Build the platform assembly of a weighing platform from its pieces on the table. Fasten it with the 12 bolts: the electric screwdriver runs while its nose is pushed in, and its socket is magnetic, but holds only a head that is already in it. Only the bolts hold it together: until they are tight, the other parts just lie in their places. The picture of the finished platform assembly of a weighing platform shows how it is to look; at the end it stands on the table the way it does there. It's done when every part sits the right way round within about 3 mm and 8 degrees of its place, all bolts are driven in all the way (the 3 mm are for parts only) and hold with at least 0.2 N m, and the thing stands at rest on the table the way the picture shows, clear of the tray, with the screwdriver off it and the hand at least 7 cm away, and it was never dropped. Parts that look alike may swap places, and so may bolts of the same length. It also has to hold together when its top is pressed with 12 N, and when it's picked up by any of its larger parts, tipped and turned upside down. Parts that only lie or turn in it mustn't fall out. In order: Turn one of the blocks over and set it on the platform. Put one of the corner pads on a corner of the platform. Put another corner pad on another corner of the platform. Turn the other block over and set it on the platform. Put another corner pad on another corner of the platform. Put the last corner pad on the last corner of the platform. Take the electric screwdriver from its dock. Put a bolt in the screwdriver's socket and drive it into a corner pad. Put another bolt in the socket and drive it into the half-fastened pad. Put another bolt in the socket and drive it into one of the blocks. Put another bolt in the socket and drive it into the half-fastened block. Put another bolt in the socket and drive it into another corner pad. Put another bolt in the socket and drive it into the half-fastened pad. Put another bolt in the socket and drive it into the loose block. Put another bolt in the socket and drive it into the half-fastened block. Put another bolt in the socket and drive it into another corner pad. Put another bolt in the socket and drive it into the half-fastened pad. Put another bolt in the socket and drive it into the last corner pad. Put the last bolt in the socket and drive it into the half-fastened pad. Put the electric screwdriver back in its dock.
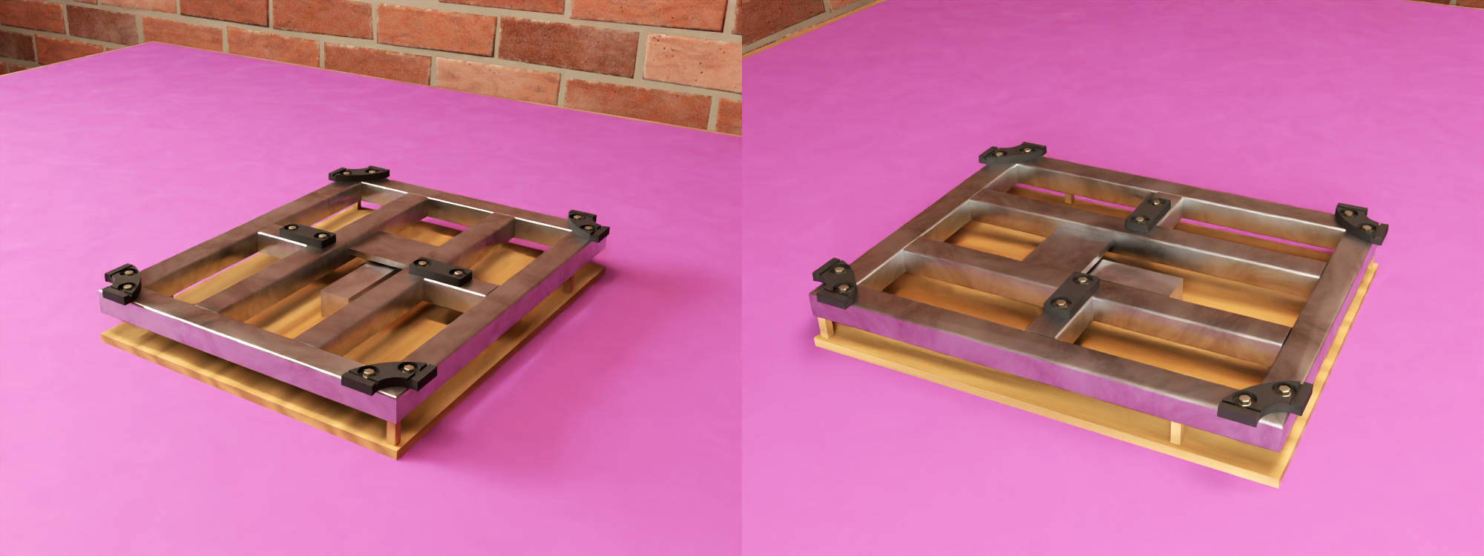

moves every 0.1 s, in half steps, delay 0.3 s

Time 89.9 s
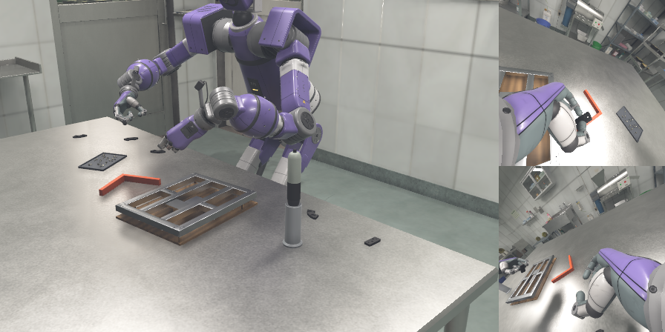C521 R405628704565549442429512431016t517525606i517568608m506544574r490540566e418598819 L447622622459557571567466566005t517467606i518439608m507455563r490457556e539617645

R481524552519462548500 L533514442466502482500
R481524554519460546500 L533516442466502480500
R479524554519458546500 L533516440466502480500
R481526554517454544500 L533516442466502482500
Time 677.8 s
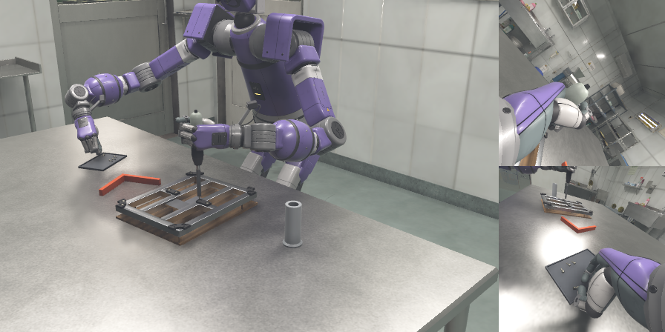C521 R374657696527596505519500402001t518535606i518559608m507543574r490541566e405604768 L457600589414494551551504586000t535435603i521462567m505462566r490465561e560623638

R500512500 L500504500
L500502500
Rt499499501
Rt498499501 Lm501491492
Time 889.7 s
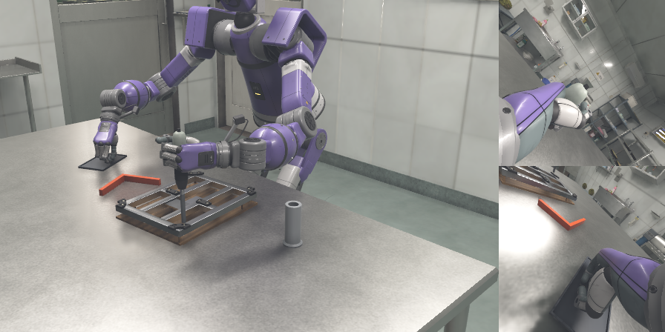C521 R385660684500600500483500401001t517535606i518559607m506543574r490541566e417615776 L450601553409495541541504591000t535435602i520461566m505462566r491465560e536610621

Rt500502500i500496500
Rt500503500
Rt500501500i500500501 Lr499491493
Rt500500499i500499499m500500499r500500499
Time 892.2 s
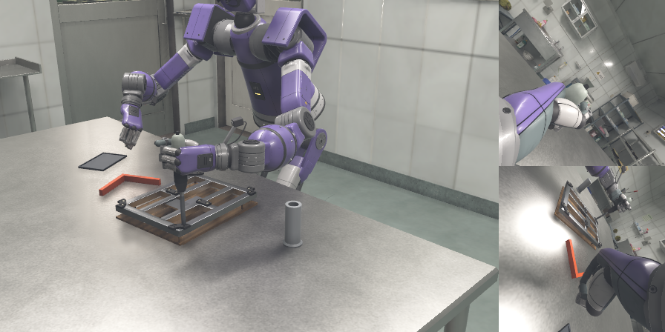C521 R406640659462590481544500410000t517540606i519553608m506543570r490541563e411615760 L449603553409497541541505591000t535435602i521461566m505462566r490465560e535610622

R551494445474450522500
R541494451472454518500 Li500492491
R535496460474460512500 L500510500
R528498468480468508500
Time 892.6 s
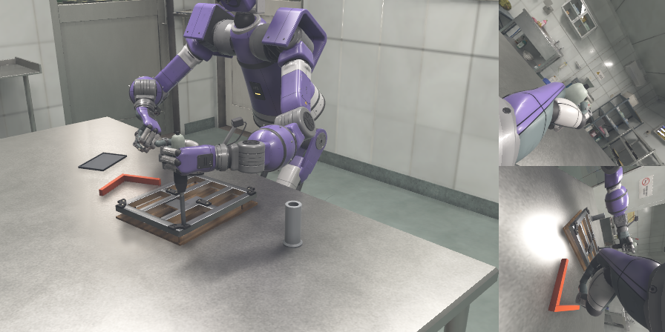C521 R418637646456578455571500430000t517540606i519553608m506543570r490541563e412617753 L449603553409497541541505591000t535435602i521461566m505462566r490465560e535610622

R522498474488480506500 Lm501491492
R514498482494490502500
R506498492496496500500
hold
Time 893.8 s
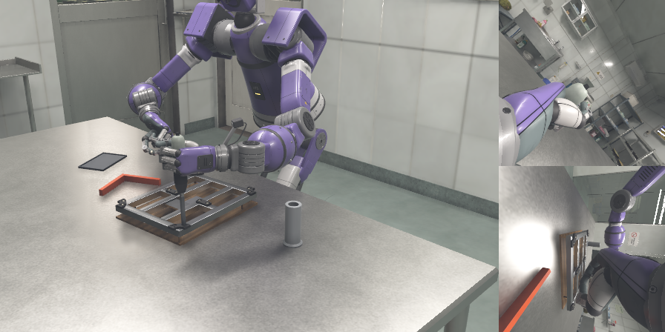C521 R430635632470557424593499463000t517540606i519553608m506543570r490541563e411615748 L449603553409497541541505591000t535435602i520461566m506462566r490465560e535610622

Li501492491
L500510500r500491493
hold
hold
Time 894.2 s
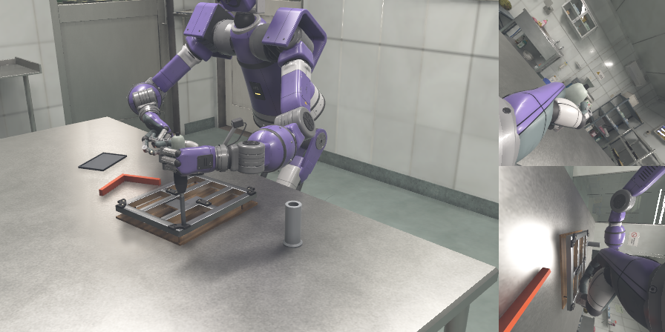C521 R430635632470557424593499463000t517540606i519553608m506543570r490541563e411615748 L449603553409497541541504591000t535435602i520461566m505462566r490465560e535610622

hold
hold
L500510500
hold
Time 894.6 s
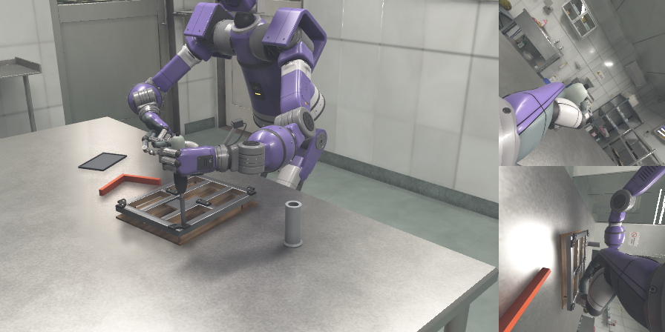C521 R430635632470557424593499463000t517540606i519553608m506543570r490541563e411615748 L449604553409497541541505591000t535435602i520461566m505462566r491465560e535610622

hold
hold
Lm501491492
Lr499491493
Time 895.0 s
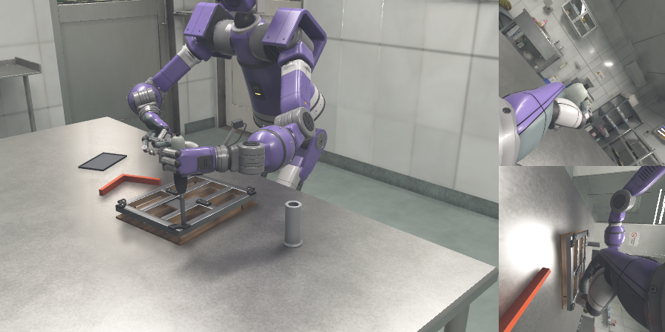C521 R430635632470557424593499463000t517540606i519553608m506543570r490541563e411615748 L449604553409497541541505591000t535435602i520461566m505462566r491465560e535611622

hold
hold
hold
hold
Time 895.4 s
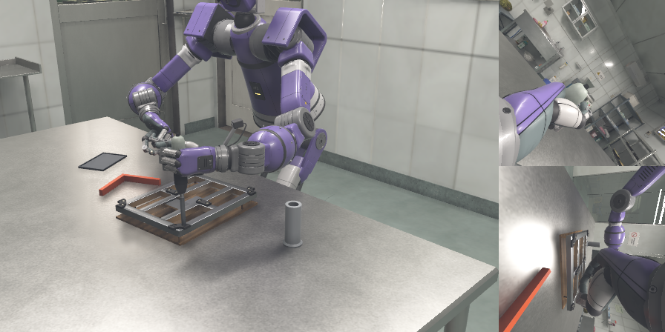C521 R430635632470557424593499463000t517540606i519553608m506543570r490541563e411615748 L449604553409497540540505591000t535435602i520461567m506462566r491465560e535611622

Lm499491492
hold
hold
hold
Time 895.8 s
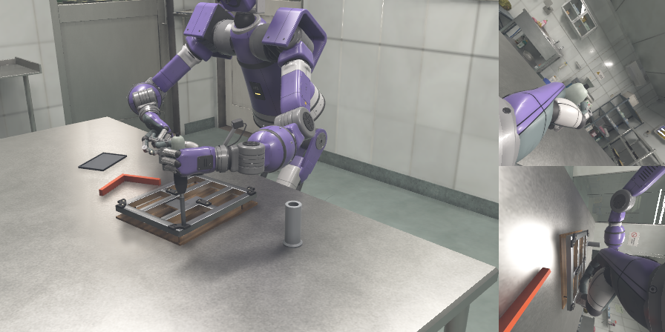C521 R430635632470557424593499463000t517540606i519553608m506543570r490541563e411615748 L449604553409497541541505591000t535435602i520461567m506462566r491465560e535611622

hold
hold
hold
Lr498491493
hold
hold
hold
hold
Lr499491493
hold
Lm501491492r500491493
hold
hold
hold
hold
hold
Lm499491492
hold
Li501493490
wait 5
L500508500
L502504500
L504498498r498491494
L504490498
L504482500i500492491m500491492e512496496
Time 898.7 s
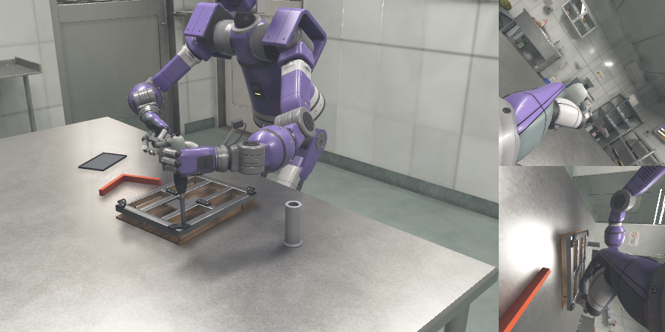C521 R430635632470557424593499463000t517540606i519553608m506543570r490541563e411615748 L449604553409497541541505591000t535435602i520461566m505462566r491465560e535610622

L502460500
L500444504
L492430520500504502500r500491493
L485428540500508502500
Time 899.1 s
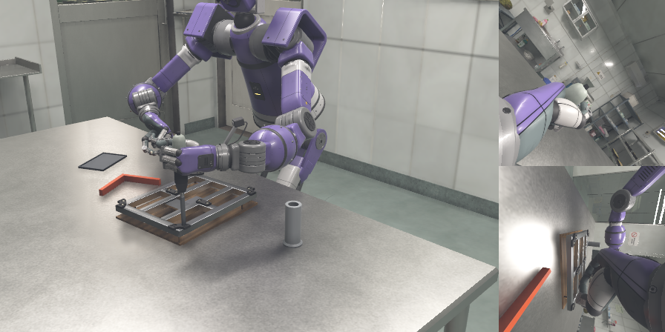C521 R430635632470557424593499463000t517540606i519553608m506543570r490541563e411615748 L449602552409496541541504591000t535435602i520461566m505462566r490465560e536610621

L477436560500510504500m501491492
L473450578500514506500e522508508
L469468588502518508500i501492491
L467478588502520510500
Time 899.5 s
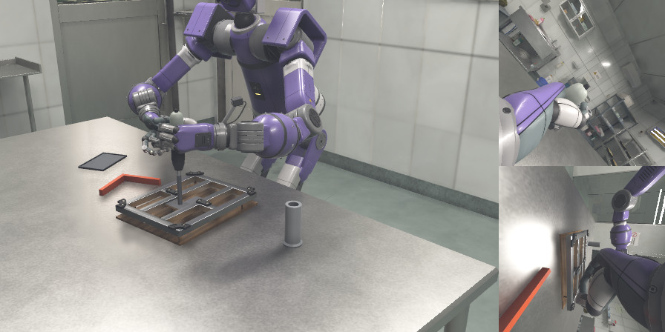C521 R430635632470557424593499463000t517540606i519553608m506543570r490541563e411615748 L448588557410494543543504590000t535435602i520461566m505462566r490465560e540608620

L463486593504522512500
L465486590504524512500e484522518
L465488588504526510500
L465486588504526510500
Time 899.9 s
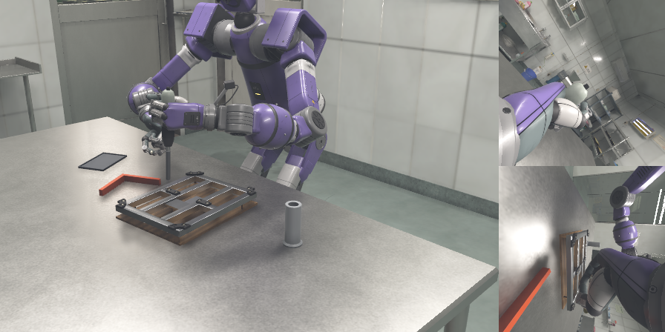C521 R430635632470557424593499463000t517540606i519553608m506543570r490541563e411615748 L442580573415489552552505585000t535435602i520461566m506462566r490465560e543612623

L465486592506524510500
L465486594506524510500m500491493
L465486592506522510500i501492491
L465486590504520508500e472516518
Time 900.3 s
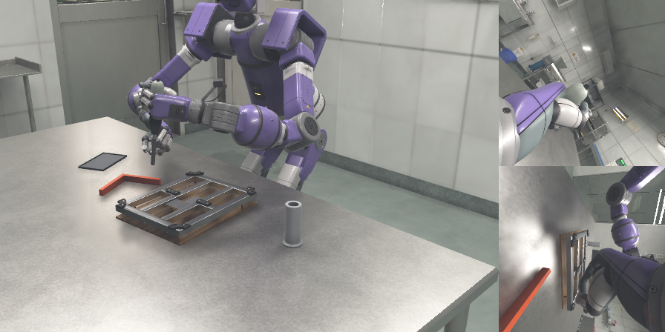C521 R430635632470557424593499463000t517540606i519553608m506543570r490541563e411615748 L434577596429479567567508573000t535435602i520461566m506462566r490465560e538616627

L469486586504518508500m499491492
L473488578504514506500
L475490566502510502500
L481492552502506502500e490504506
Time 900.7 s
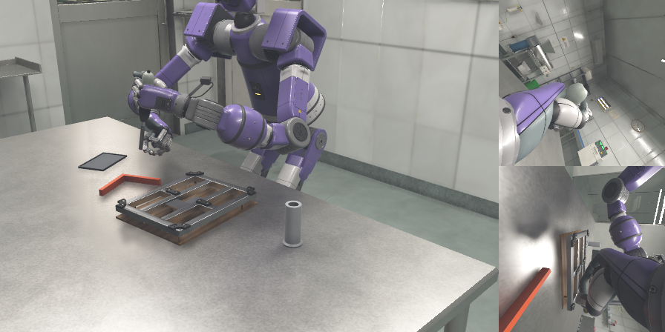C521 R430635632470557424593499463000t517540606i519553608m506543570r490541563e411615748 L427573617443470576578510562000t535435602i520461566m506462566r490465560e532621632

L485494542500504502500
L490496530
L494496516
hold
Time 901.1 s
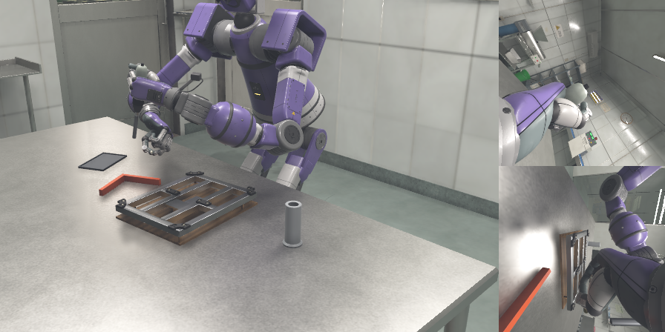C521 R430635632470557424593499463000t517540606i519553608m506543570r490541563e411615748 L422571632450466580582511556000t535435602i520461566m505462566r490465560e527623635

L500498500
Lm501491492
hold
hold
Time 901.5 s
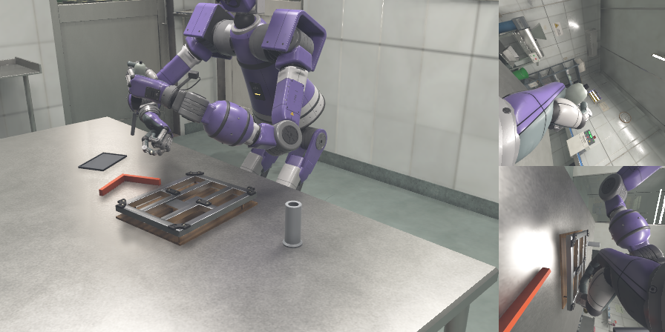C521 R430635632470557424593499463000t517540606i519553608m506543570r490541563e411615748 L421570636451466580583511555000t535435602i520461566m505462566r490465560e527624636

hold
hold
hold
hold
hold
hold
hold
Lm499491493
hold
hold
hold
hold
hold
hold
Lm501491492
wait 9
Lm499491492
Li502492491
hold
hold
Li501492491r499491493
hold
hold
Lm500491492
hold
hold
hold
Li500492491m501491493
hold
hold
hold
hold
hold
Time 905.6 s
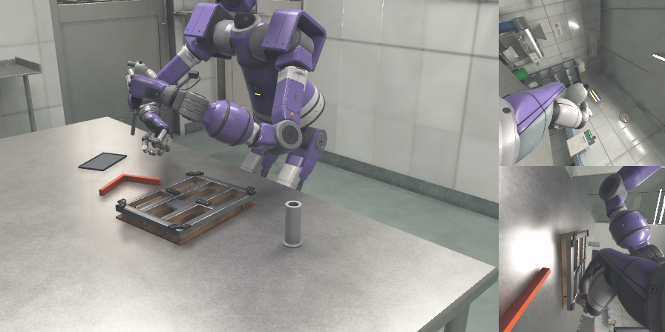C521 R430635632470557424593499463000t517540606i519553608m506543570r490541563e411615748 L421570636451466580583511555000t535435602i520461566m505462566r490465560e527623635

Lm500491492
hold
Li501492491
hold
hold
Lm499491492
hold
hold
hold
hold
hold
Lm500491493
hold
hold
hold
Lm501491492r499491494
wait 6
R500500500500498500500 L504504500500502498500
R500500500500496500500 L510512496500506496500r499491493
R500500500500490498500 L512518492502514492500m500491492
R500500500500484494500 L510522488506522486500
R498500500500482492500 L504524486506526482500
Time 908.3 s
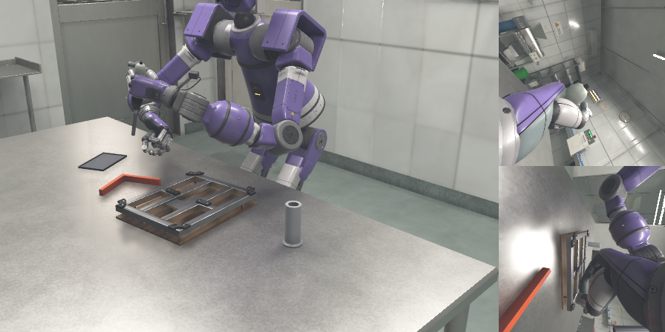C521 R430635632470557423593499464000t517540606i519553608m506543570r490541563e411615748 L421571636452466581583510554000t535435602i520461566m506462566r490465560e527624635

R498500500498480494500 L502524488506528480500m499491493
R498500500498482494500 L502520492504524482500
R500498500500488496500 L504514496502516488500
R500498500500494498500 L504510500500510494500
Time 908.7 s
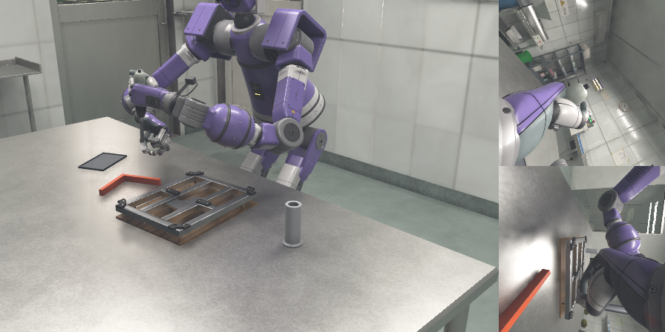C521 R430635632482558420597496475000t517540606i519553608m506543570r490541563e409613747 L423576633462467586592498540000t535435602i520461566m506462566r490465560e527621632

hold
hold
Lr500491493
hold
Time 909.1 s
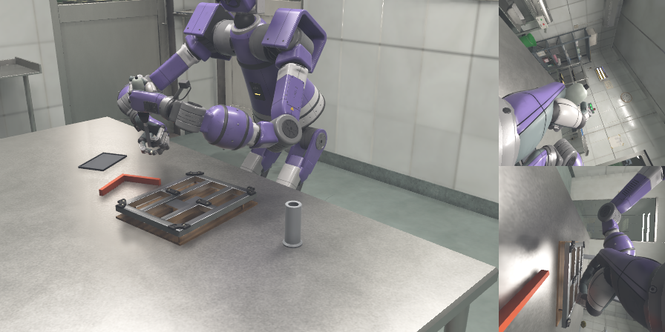C521 R430635632489557419598493482000t517540606i519553608m506543570r490541563e408612746 L424580632469468589595491529000t535435602i520461566m505462566r490465560e526618629

Lm501491492
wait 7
Lr499491493
Li502492491
Lm499491492
hold
Li501492491r498491494
hold
hold
hold
hold
hold
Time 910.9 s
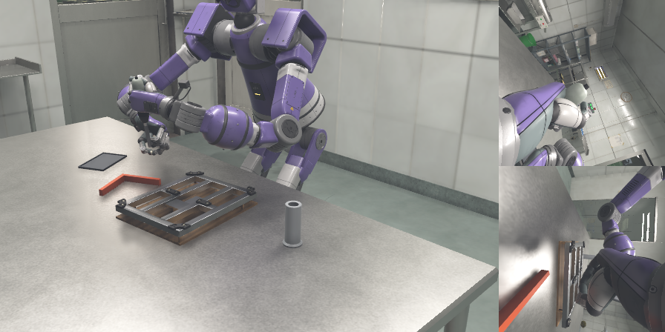C521 R430635632489558419598493482000t517540606i519553608m506543570r490541563e409612746 L424580633469468590595491529000t535435602i521461566m505462566r490464560e526618629

Li500492491
Lm501491493r500491493
hold
hold
hold
Li501492491
hold
hold
hold
hold
hold
Lm499491492
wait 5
Lr499491494
hold
hold
Lm501491492
hold
hold
R500496500500498500500
R498488498500494498500 Lr498492493
R496484496500490498500
R496482494500490498500
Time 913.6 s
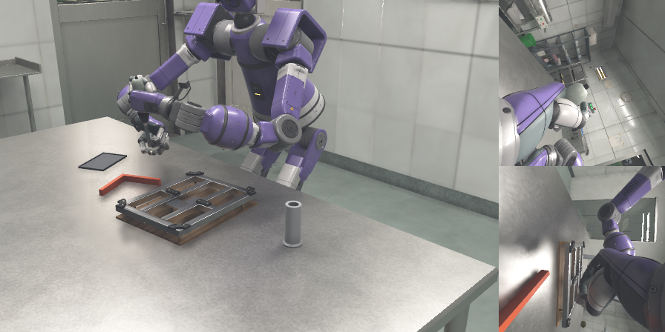C521 R430635632489558419598493482000t517540606i519553608m506543570r490541563e409612746 L424580633469468590595491529000t535435602i520461566m506462566r491464560e526618629

R498484496500492498500 Lm500491493
R502490500
R500494500
R500496498 Li502492491r500491493
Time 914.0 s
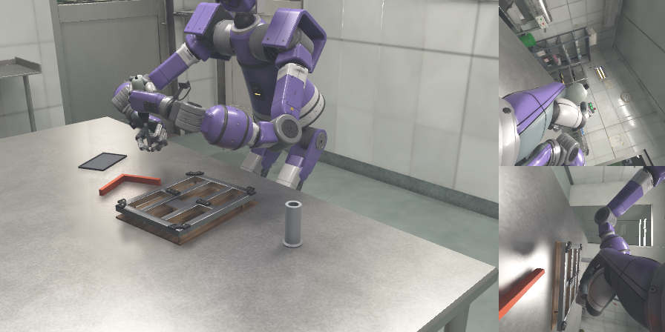C521 R430631631495558418599492489000t517540606i519553608m506543570r490541563e408611744 L424580633469468590595491529000t535435602i520461566m506462566r490465560e526618629

R500496498500504500500
R502496498500508502500
R500498500500510504500 Lm499491493
R500498500500510504500t500501500 Lr499491494
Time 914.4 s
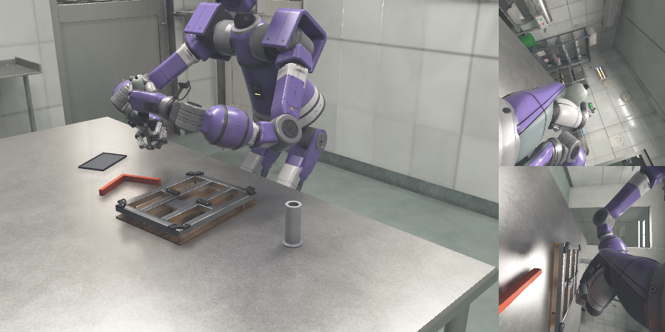C521 R430630631496558418599491489000t517540606i519553608m506543570r490541563e408611743 L424580633469468590595491529000t535435602i521461566m506462566r490464560e526618629

R500498500500512504500 Li501492491
R502498500500512504500
R502500500500508502500 Li500492491
R500502502
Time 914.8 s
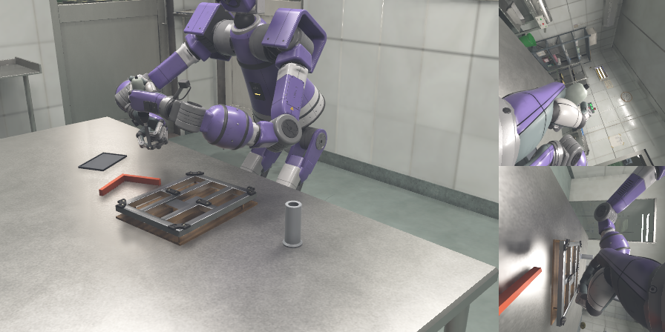C521 R429630631489558419598494482000t518540606i519553608m506543570r490541563e407610744 L424580633469468590595491529000t535435602i521461566m505462566r490464560e526618629

R500506502
R500508502
Lm501491492
Lr499493494
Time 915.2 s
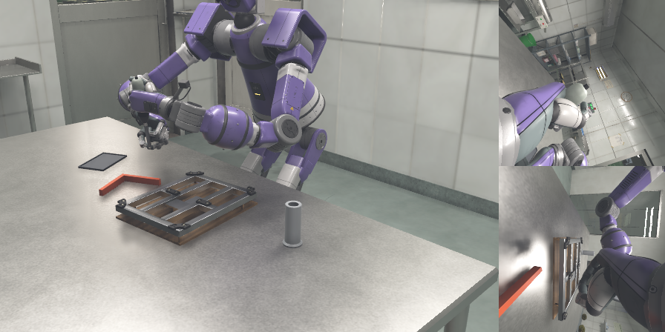C521 R429630631484558420597495477000t517540606i519553608m506543570r490541563e407610745 L424580633469468590595491529000t535435602i520461566m505462566r490464560e526618629

Lr499492493
hold
hold
hold
